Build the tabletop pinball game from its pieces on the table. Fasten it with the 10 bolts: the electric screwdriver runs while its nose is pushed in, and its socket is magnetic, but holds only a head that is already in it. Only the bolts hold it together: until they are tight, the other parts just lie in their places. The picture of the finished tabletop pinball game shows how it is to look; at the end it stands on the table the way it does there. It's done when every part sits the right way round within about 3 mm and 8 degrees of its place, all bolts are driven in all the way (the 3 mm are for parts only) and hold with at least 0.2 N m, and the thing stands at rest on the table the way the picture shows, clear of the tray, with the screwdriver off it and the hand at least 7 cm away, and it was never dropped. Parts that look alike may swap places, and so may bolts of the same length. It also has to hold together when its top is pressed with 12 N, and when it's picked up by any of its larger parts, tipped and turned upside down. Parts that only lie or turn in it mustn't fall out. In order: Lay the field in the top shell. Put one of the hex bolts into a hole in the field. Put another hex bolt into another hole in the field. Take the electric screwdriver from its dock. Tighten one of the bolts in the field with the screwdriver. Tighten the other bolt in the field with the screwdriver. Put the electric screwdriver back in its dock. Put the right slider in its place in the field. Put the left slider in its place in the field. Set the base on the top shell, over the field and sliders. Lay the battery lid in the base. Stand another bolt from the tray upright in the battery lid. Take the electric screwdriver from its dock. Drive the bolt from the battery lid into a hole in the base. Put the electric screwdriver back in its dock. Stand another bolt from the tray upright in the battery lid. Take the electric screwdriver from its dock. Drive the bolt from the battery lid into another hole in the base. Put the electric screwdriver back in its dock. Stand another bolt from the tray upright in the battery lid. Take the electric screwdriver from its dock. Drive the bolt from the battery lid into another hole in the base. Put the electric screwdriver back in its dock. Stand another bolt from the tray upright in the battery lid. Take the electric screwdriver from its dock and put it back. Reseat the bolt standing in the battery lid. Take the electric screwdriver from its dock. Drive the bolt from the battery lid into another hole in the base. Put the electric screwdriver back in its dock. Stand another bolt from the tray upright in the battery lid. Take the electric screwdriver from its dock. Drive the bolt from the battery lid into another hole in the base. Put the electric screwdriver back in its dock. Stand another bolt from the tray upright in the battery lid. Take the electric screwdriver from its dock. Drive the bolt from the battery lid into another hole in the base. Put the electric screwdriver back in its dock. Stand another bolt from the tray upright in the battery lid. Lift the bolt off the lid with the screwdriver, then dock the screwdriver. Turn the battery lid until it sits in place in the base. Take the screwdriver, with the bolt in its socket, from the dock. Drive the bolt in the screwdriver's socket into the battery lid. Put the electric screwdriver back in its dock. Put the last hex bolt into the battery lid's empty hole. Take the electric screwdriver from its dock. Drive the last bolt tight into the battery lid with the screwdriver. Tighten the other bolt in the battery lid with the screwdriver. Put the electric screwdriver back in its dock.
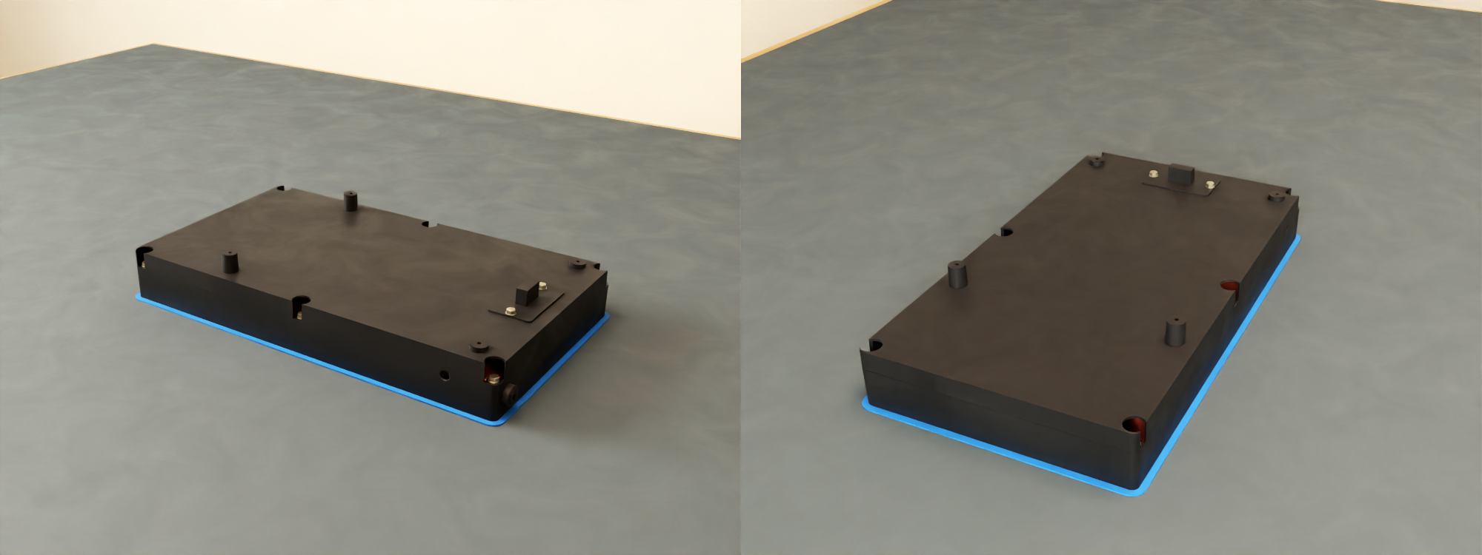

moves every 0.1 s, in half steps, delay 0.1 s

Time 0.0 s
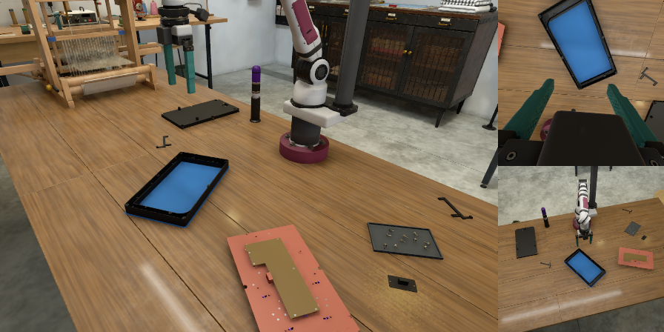C532 R462566446501600499435501576080

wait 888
R501502498
R505508487500494500500
R512516472500488500500
R523526451500484500500
R531534435500478500500
R537538429500474500500
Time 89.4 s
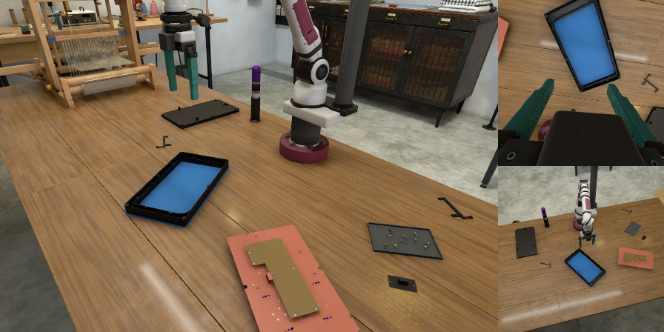C532 R464570440501600500430501571080

R540542426498472499500
R544546424498472499500
R544548424498472499500
R543546425498472499500
R544542424497472501500
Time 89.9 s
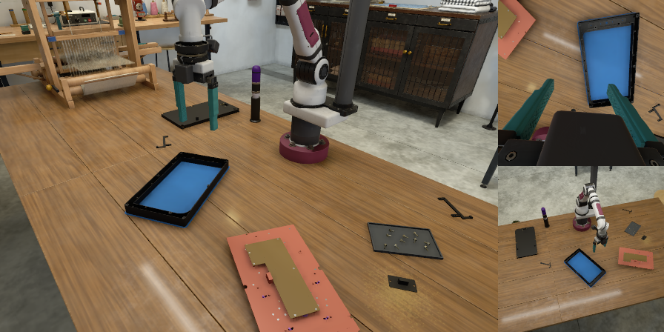C532 R475582420501600501414500551080

R545540422497472501500
R546540423498472499500
R549542426496474498500
R551544427496474498500
R552544430498472499500
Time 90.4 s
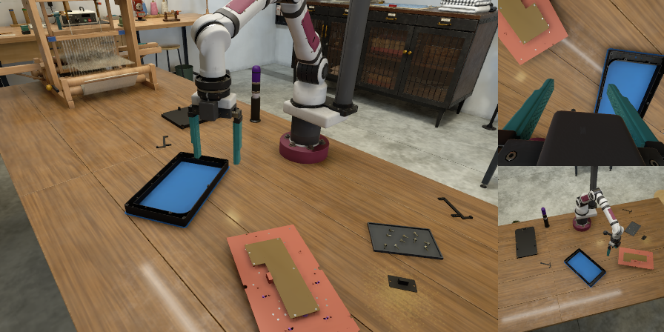C532 R487593399501600501404501527080

R553544431497472501500
R553544428497474501500
R551542427496474498500
R554542426496474498500
R556544425498474499500
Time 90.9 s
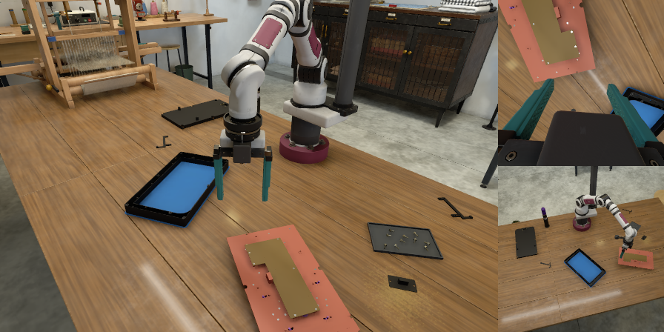C532 R501605379501600501400501501080

R561544425497472501500
R562544428496472500500
R557548437496476498500
R547550448498480499500
R527546469
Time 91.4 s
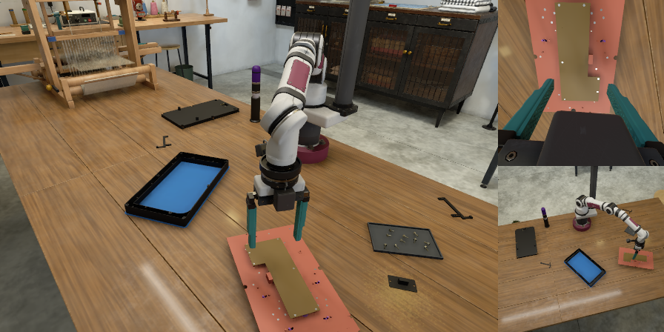C532 R517617361501600501403501477080

R509536487
R501520494
R497506496498498499500
R498500499
hold
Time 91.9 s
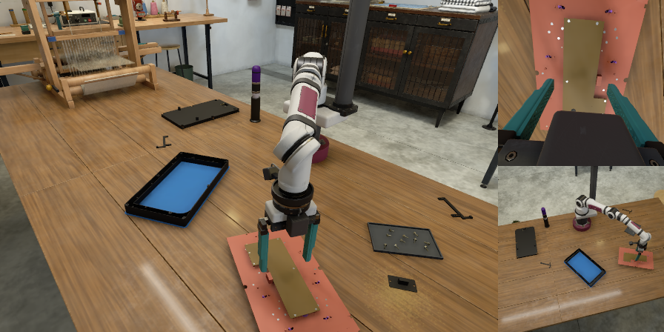C532 R521625356501600501404501472080

hold
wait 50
R500502500
R501514498499500502500
R501524498501500503500
R498532499503498504500
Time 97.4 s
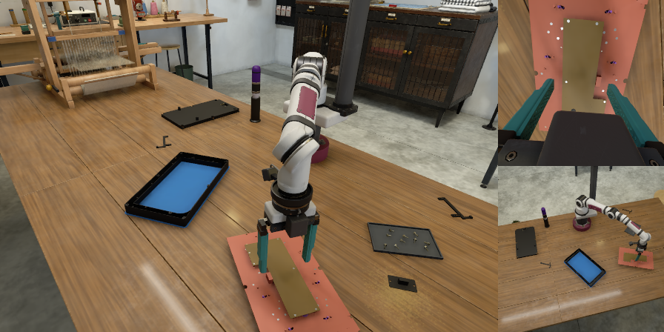C532 R521626356501600500404501472080

R497534501
R498526499499500502500
R496516498499500502500
R498510499
hold
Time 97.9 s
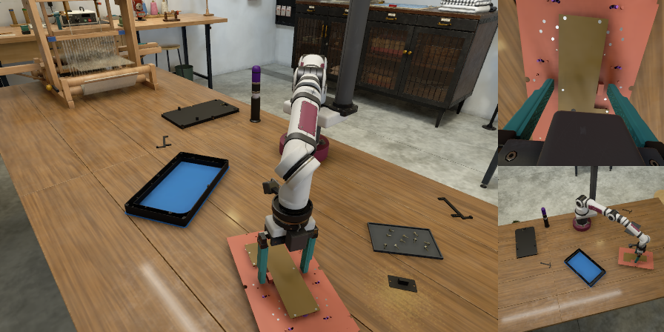C532 R520634356498600502404499471080

hold
R500498500500500500460
R500498500500500500460
R500500500500500500460
R500500500500500500460
R500500500500500500460
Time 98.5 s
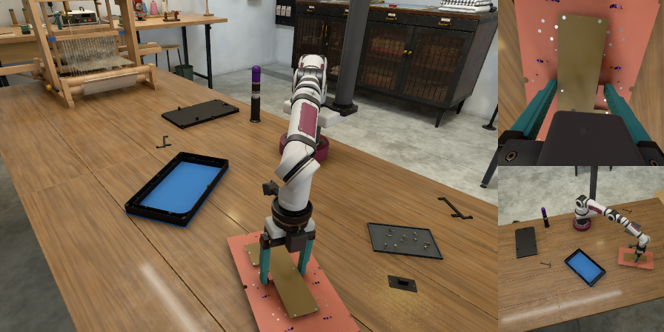C532 R520634356498600502404499471067

R500500500500500500490
R500500500500500500490
R500500500500500500490
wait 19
R500494500
R502478501
R500462504500504500500
R493454514500514500500
R483454525500530500500
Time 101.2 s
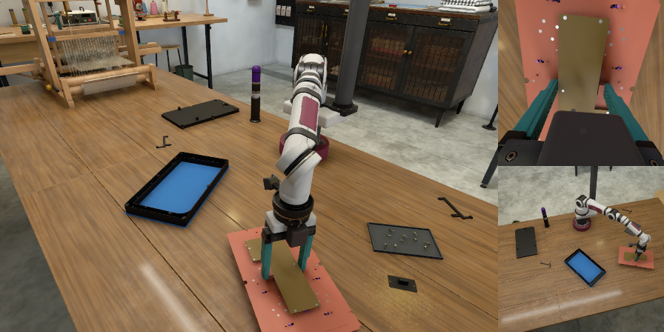C532 R520630356498600501404499472066

R472460537500548500500
R465468547500560500500
R464474553500566500500
R465476556502568501500
R464480553503568499500
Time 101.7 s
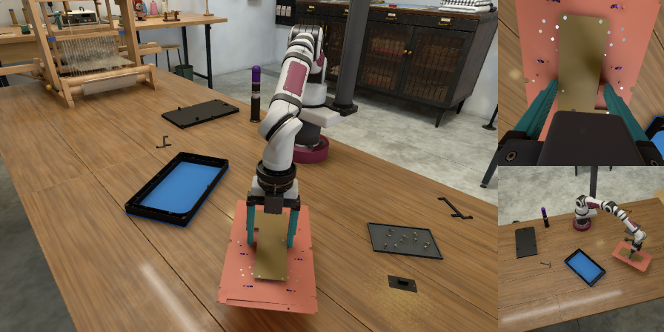C532 R513620367499600500402499518066

R465484552503566499500
R464486553502566501500
R464488553500568500500
R464490553500568500500
R466490552502566501500
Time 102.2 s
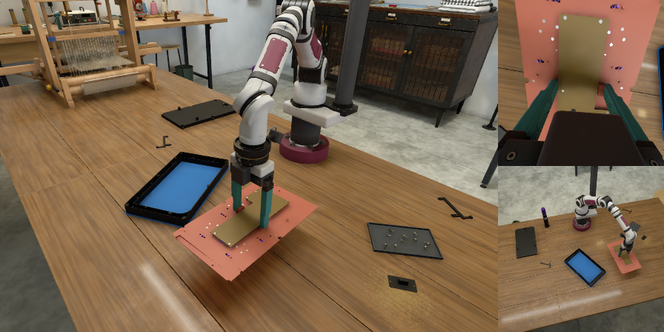C532 R504616382500600501432499574066

R469492552502566501500
R469494552502568501500
R467496551500568500500
R469498552500566500500
R472498551502566501500
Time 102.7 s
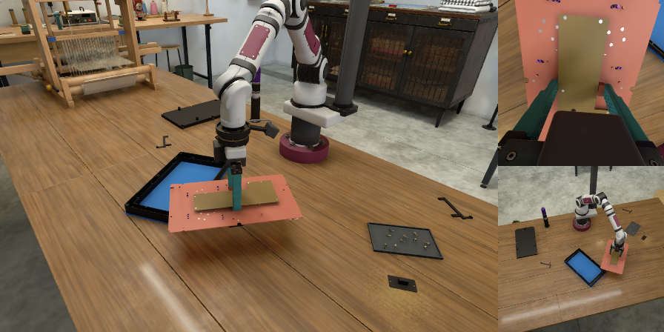C532 R495614397500600501490499600066

R470498550502568501500
R468500549500566500500
R469502552500566500500
R472506555502566501500
R472508555501566503500
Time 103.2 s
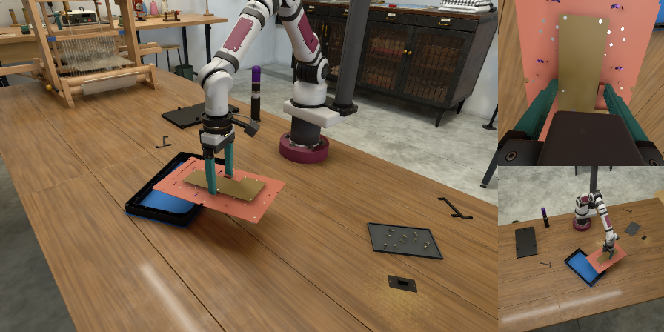C532 R488614410501600500552499585066

R472510555501566503500
R473510556502566501500
R476510555500566500500
R475512553500566500500
R474516552502566501500
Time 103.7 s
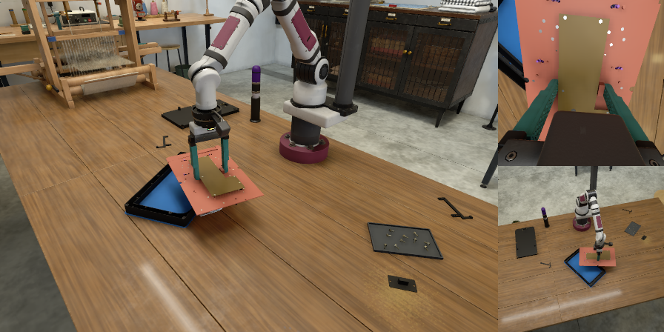C532 R481617425500600500593500537066

R474518550502564501500
R477518549501562503500
R480518544501554503500
R484512532502538501500
R490506520500524500500
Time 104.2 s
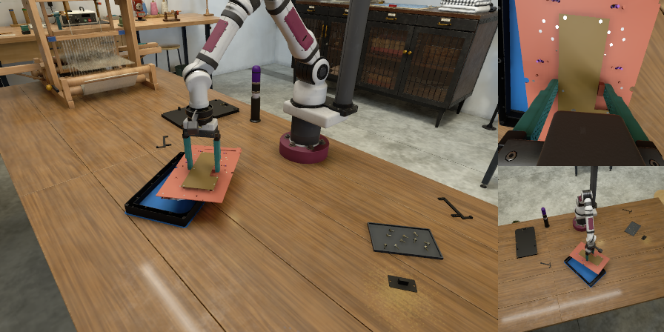C532 R474622438500600500598500478066

hold
R499500502
R500500500
hold
hold
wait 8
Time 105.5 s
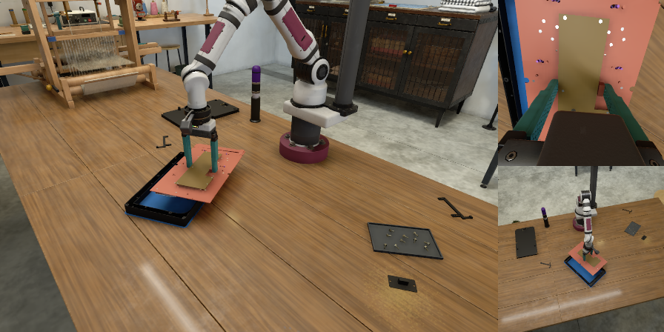C532 R473623440500600500595500468066

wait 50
R491500500
R476500499
R458500499
R445502499
R446510499
R458518499
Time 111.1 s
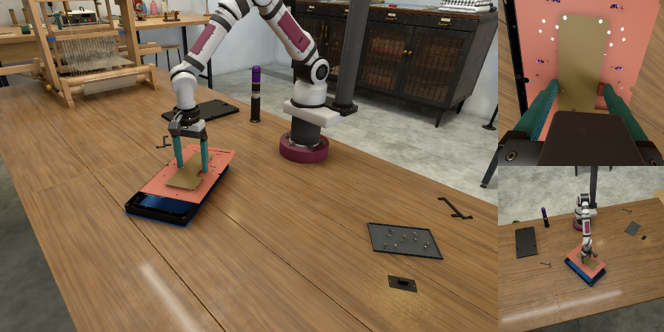C532 R465623440500600500595500468066

R473522500
R491522500
R500516500
R502510501
R500506500
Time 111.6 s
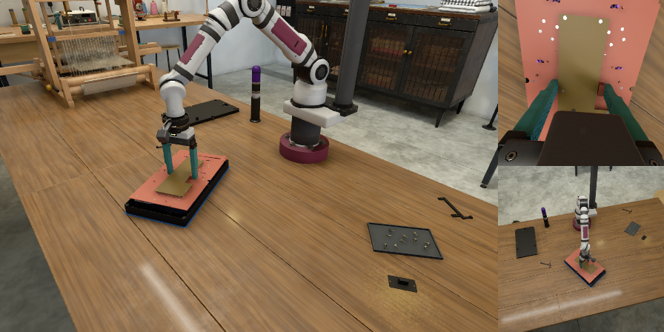C532 R459629440500600500595500468066

R500506500
R500506500
R500504500
R497502501
R497502501
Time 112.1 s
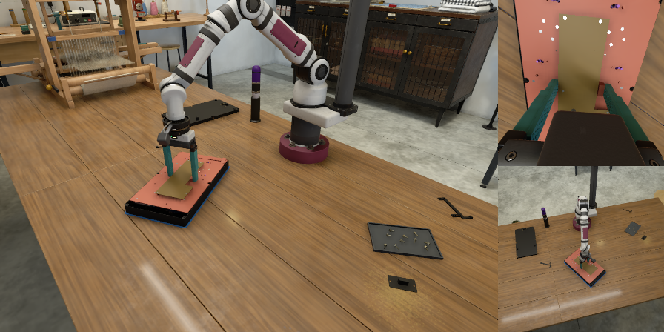C532 R459631440500600500595500468066

R499504502
R497504501
R497504501
R496502503
R495502502500500500500
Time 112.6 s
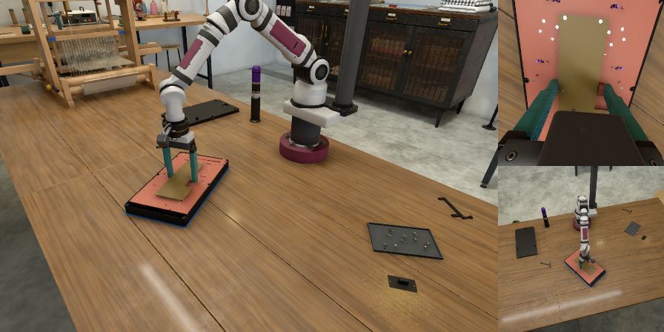C532 R458632440500600500595500468066

hold
hold
R496502500
hold
R496504498
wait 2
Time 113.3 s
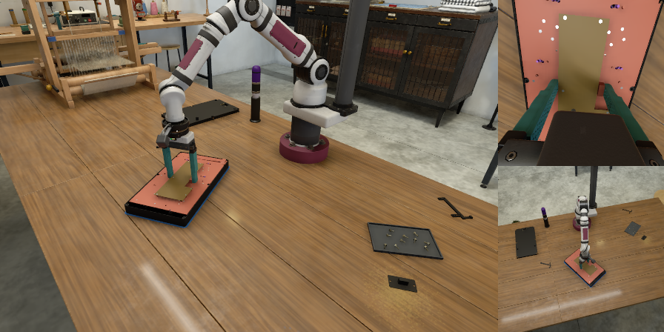C532 R458632440500600501595500468066

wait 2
R496504498
hold
R495504497
hold
R497504496
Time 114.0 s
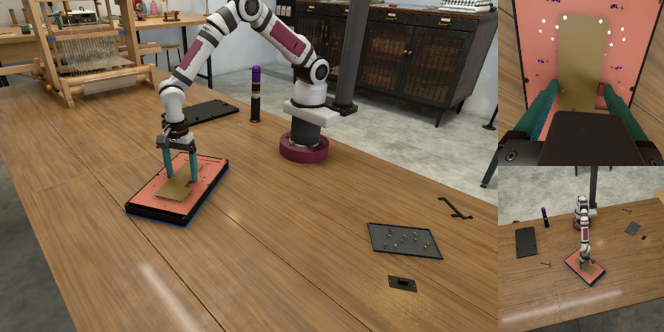C532 R458632440500600501595500468066

R499504497
R500504496
R502504496
hold
R502504496
R503504499
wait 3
R504504500
hold
hold
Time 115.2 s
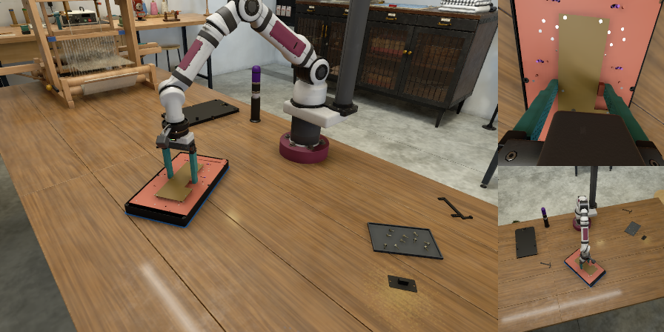C532 R458632440500600500595500468066

R504506500
R505506503
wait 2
R505506503
R504506502
R501506503
hold
R500506500
hold
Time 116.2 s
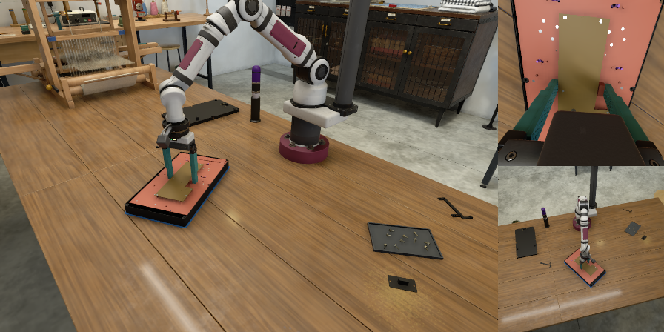C532 R458632440500600500595500468066

hold
R500504500
hold
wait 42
R497502501
R496502503
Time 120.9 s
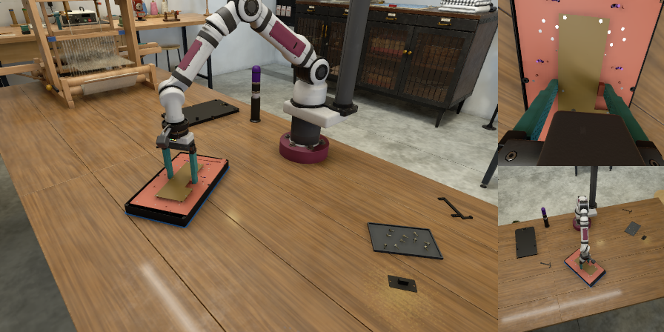C532 R458632440501600500595499468066

R495502502
hold
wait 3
R496500500
hold
R496498500
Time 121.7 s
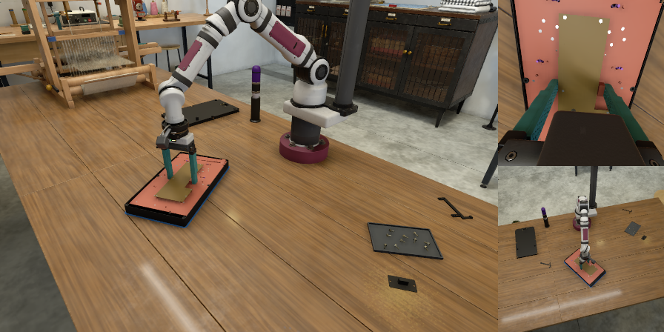C532 R458633440500600500595500468066

R494498499
hold
hold
hold
R493498496
hold
R494498499
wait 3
R495498502
hold
hold
R496500503
hold
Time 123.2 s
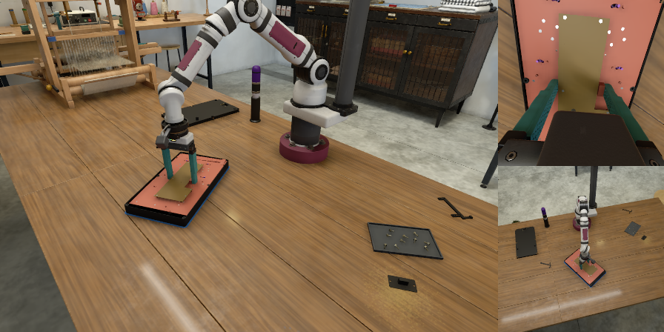C532 R458632440501600500595499468066

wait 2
R495500504
R497500505
R498500504
R500502500
hold
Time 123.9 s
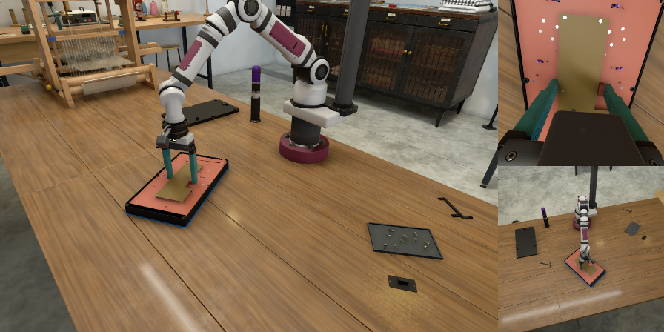C532 R458633440500600500595500468066

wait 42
R499500497
R499502497
hold
R499504497
R499506497
hold
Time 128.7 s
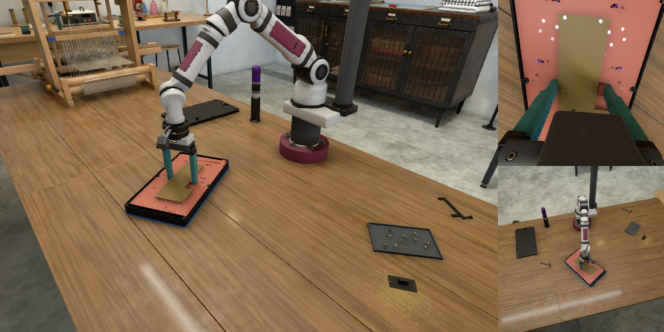C532 R458633440500600500595501468066

R501508498
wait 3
R501504498
R501502498
R498500499
R498498499
hold
hold
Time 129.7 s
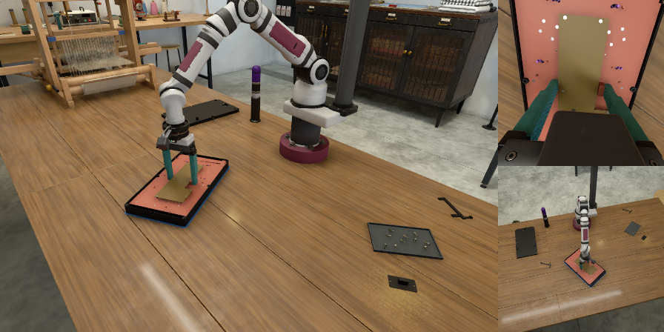C532 R458633440500600500595500468066

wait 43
R498500499500500500514
R498500499500500500509
hold
hold
hold
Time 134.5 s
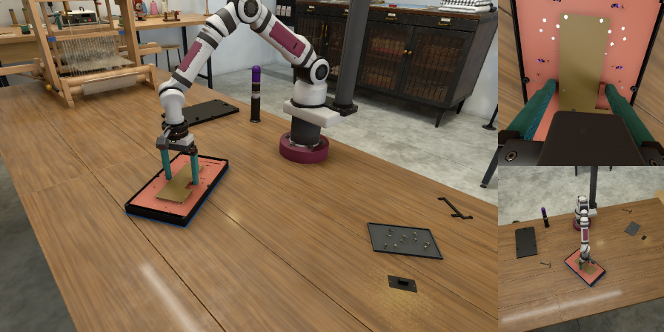C532 R458633440500600500595500468075

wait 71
R502494501
R503480499
R509470491500488500500
R523466478500466500500
R534472468500448500460
R542482461498438499460
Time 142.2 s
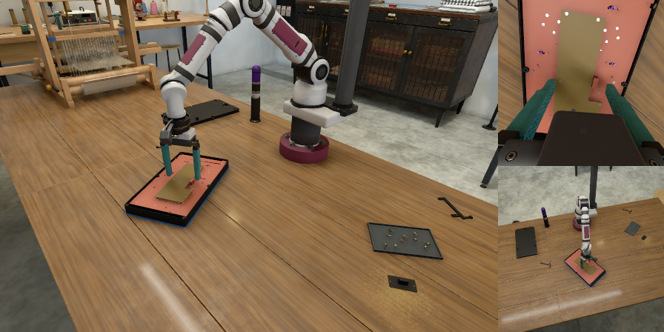C532 R461627438500600500598500479075

R546488458498434499460
R544492458498432499460
R544492458499432497460
R547494457499434497472
R551496458496434498500
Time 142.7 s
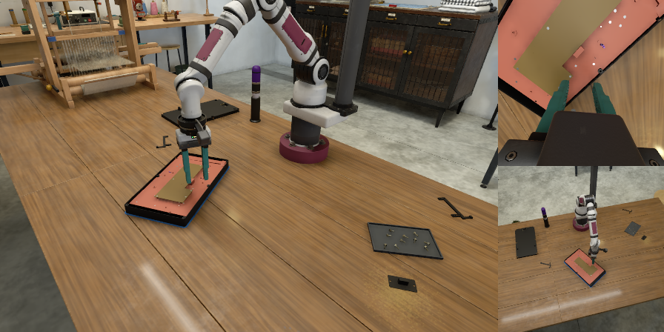C532 R472624427500600499591501540035

R554494460496434498500
R558494462498434499500
R555494463498434499500
R556496466498432499500
R557496468496432498500
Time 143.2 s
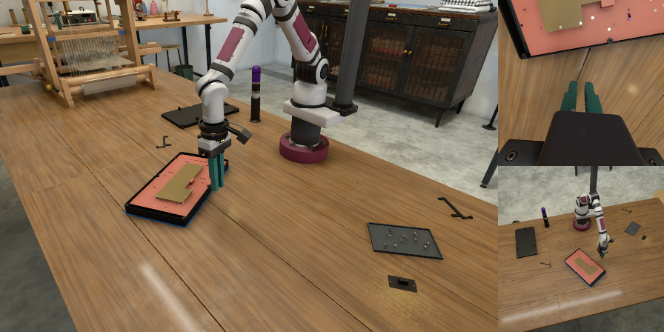C532 R487622417501600498550501587010

R558498471496434498500
R561500473498434499500
R562498471498434499500
R561498468498434499500
R564500468498434499500
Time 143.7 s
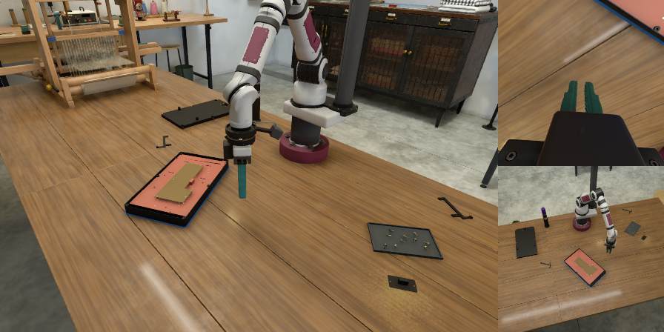C532 R502622409502600497488503599010

R563500469497434496500
R561500473497432496500
R560502475496432498500
R561502477496434498500
R563502478496434498500
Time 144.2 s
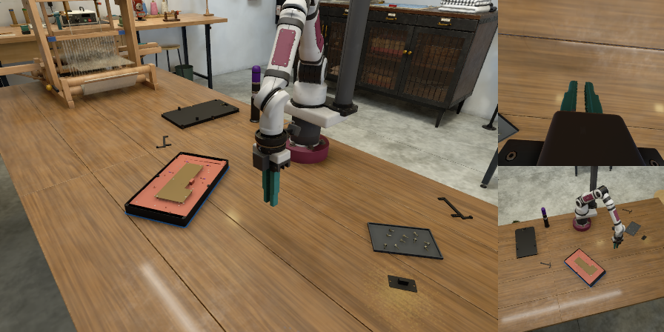C532 R519622400504600497431505572010

R565502479496434500500
R564500481496434500500
R564500481498434499500
R565504482498434499500
R565506482496434498500
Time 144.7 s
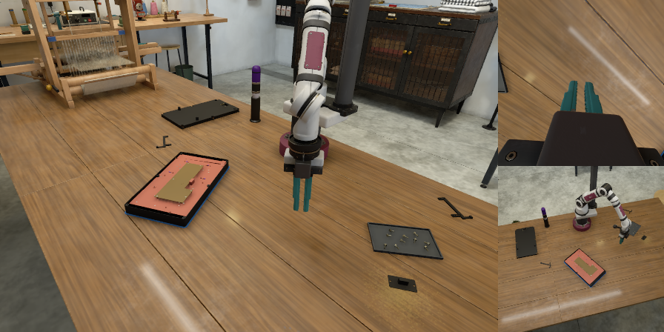C532 R536622394505600498402506517010

R566504485496434498500
R566502485496432498500
R566504485495434497500
R568506490495434497500
R568506494496434498500
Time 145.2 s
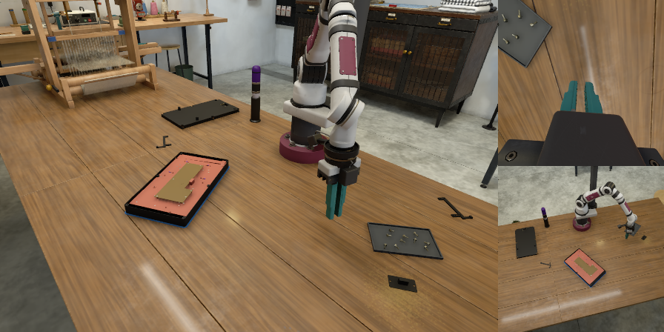C532 R554623389507600499411506454010

R565506495496434498500
R563506496496434498500
R563508496495434497500
R564510497495434497500
R565514500496436498500
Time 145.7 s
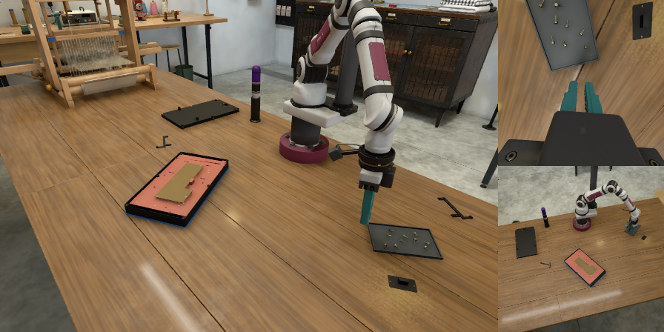C532 R573625387508600500456504410010

R562518502496438498500
R547524504497450496500
R525534504497474496500
R507532504498490499500
R501516503
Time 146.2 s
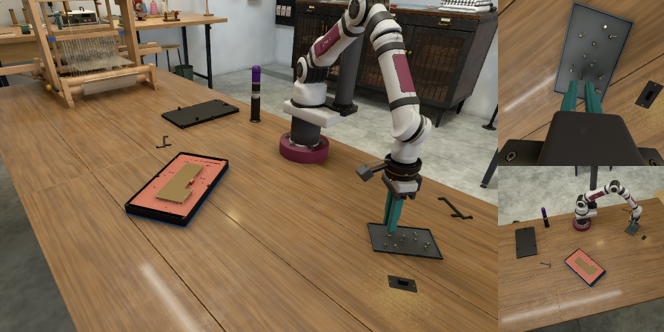C532 R587631388508600502503501400010

hold
hold
hold
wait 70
R500502500
R496512498
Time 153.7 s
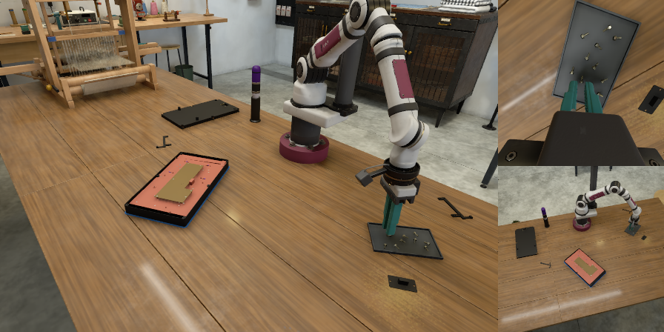C532 R587633388508600501504501400010

R495522497
R496522500
R498516499
hold
R500502500
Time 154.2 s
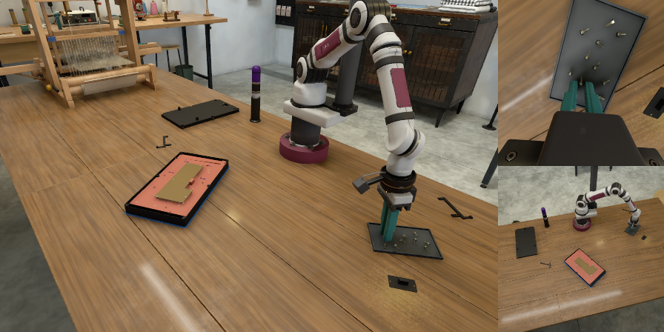C532 R586638388508600502504501400010

hold
hold
R500502500501500498490
hold
hold
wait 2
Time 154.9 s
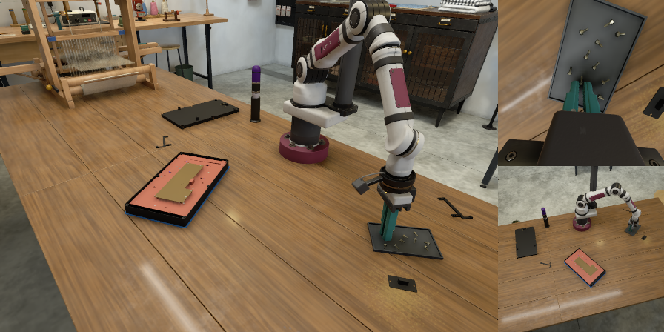C532 R586638387509600502504501400006

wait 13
R499500502
R497486501500502500500
R491470500500506500500
R463468501508524497500
R435474505514544494500
R420480511517558493500
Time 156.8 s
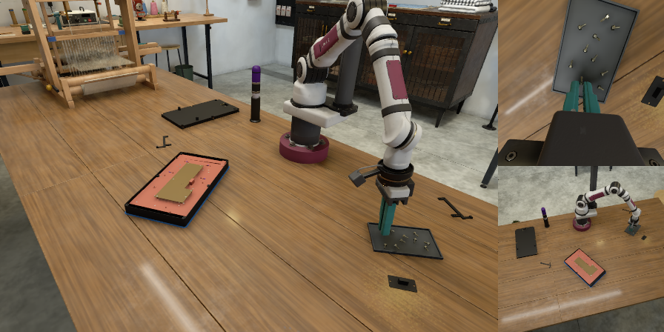C532 R582633388510599503495503400006

R413484516519564494500
R413486521520564492500
R416486524518564491500
R418486528518566491500
R424488531521566490500
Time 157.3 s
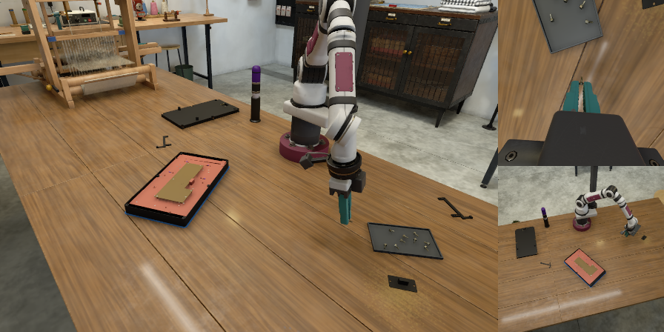C532 R559628393523597509443521421006

R428488531520564488500
R433490531520564488500
R437488531520564488500
R439486532518564487500
R441486535519564485500
